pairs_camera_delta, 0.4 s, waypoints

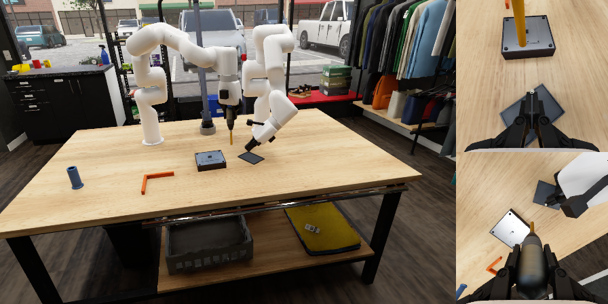R 10 -173 1190, 4 90 44, 85 20 -49, 36. L 108 -29 1286, -71 66 25, -11 -45 88, 2. Camera 629, -4 -89 -45

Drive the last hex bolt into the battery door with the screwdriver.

R: position x=+0 y=-1 z=-1 rotation rx=+0.4 ry=+0.2 rz=+0.6 grip=-36 | L: position x=-19 y=+1 z=-4 rotation rx=-1.4 ry=-3.8 rz=+11.6 grip=-2
